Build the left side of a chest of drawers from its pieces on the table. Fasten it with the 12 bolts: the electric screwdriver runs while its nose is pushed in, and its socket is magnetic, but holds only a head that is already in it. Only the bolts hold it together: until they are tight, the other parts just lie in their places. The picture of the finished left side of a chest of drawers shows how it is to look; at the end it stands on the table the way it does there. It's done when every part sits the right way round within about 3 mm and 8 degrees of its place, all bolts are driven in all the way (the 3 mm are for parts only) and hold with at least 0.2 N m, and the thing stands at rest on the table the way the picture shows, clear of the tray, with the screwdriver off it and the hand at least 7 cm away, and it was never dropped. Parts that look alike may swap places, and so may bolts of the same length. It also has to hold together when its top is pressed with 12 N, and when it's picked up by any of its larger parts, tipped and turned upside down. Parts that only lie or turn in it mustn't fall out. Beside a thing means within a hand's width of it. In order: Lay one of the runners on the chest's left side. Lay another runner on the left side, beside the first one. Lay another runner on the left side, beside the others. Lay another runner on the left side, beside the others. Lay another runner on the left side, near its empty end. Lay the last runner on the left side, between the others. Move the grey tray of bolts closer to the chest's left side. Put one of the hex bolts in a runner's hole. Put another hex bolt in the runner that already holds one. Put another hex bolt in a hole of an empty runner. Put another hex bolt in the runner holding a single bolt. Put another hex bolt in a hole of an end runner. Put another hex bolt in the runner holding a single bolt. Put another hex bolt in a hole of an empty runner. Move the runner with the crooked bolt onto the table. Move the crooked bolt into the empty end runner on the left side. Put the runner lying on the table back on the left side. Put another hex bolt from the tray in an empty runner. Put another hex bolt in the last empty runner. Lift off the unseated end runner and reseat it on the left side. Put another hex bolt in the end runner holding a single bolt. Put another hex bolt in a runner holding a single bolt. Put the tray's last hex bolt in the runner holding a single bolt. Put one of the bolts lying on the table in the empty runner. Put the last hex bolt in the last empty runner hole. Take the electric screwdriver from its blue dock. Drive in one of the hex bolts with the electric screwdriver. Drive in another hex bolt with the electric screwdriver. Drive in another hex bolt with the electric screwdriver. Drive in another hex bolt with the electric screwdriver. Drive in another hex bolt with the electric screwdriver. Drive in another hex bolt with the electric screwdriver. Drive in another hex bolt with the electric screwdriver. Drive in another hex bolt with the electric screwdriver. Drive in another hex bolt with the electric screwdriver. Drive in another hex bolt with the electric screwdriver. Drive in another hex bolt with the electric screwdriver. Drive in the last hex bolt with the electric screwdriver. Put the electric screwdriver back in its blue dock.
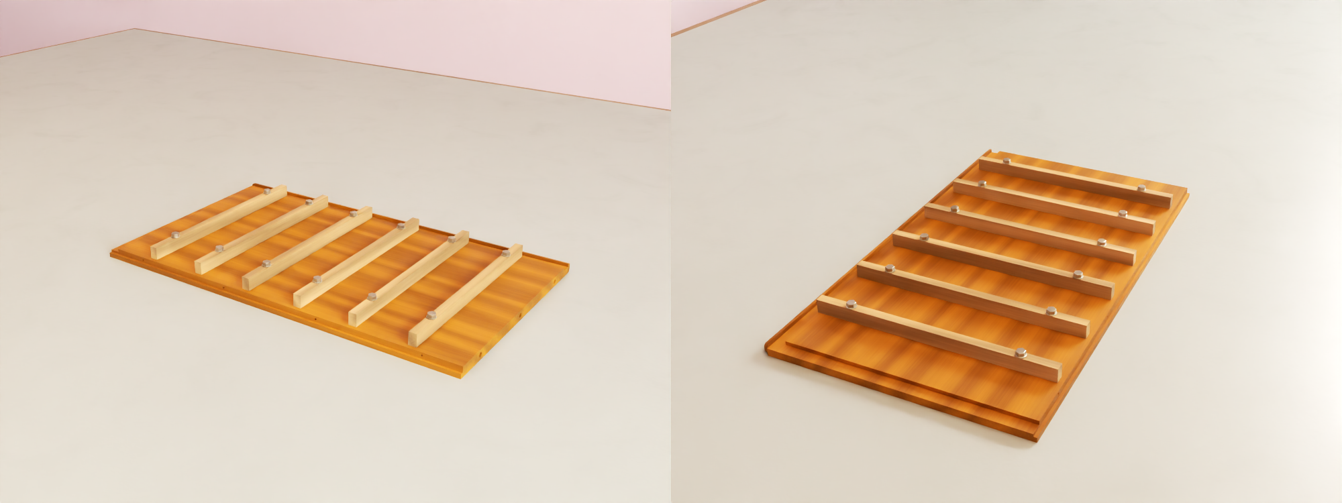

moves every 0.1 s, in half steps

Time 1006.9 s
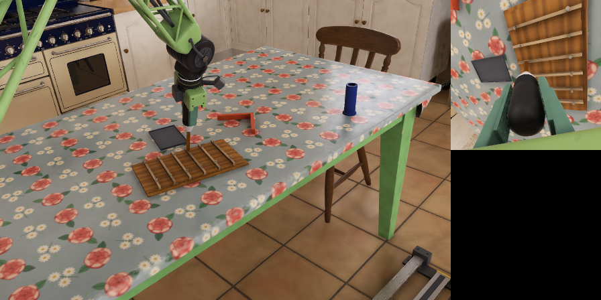C530 R464625507484593532541536416036e440489407

R506470515485500492500
R513470532478500489500
R517476544472500486500
R519482546469500485500
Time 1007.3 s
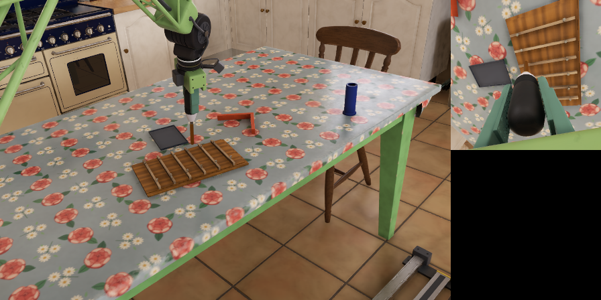C530 R467619513491598517543520412036e437493411

R515484542472500486500
R512490535478500489500
R507496521487500492500
R502498510
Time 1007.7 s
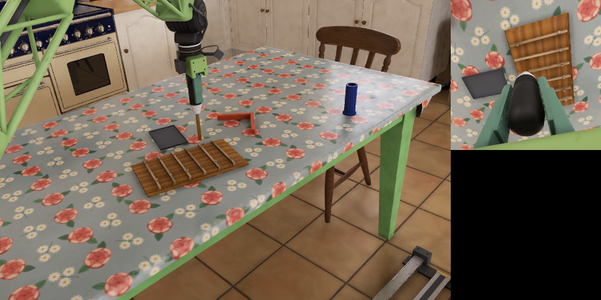C530 R469616519499600501544501410036e436504420

hold
hold
R500500500
hold
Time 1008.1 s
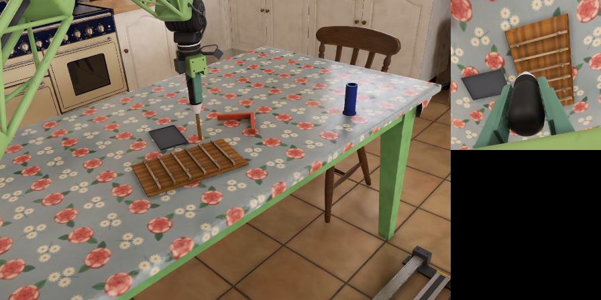C530 R469617520500600500544501410036e435504421

hold
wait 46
R501502504
R502508510
R500516514
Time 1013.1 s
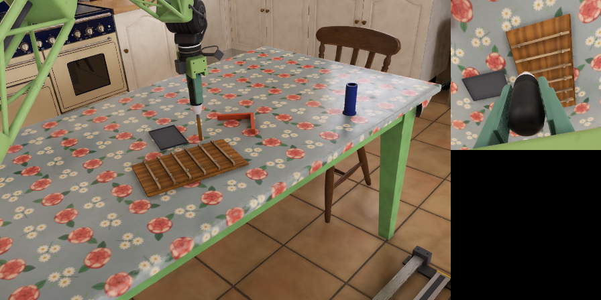C530 R469618521500600500544501410036e436506422

R501520516
R500518512
R501512506
R500502502
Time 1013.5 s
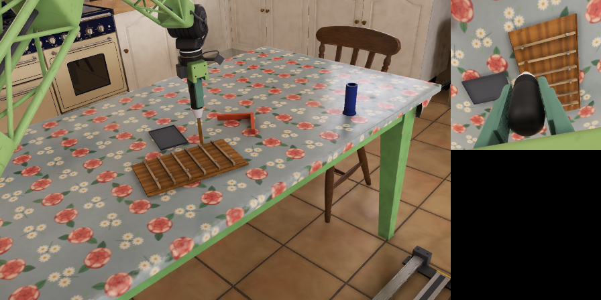C530 R469622523500600500544501410036e436509424

R500498500
hold
hold
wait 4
R498500500
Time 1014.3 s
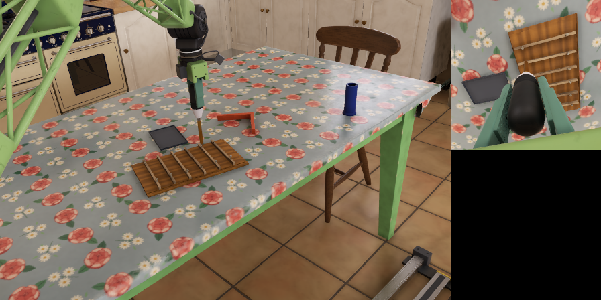C530 R469622523500600500544501410036e436509424

R498502500
hold
R500500500
hold
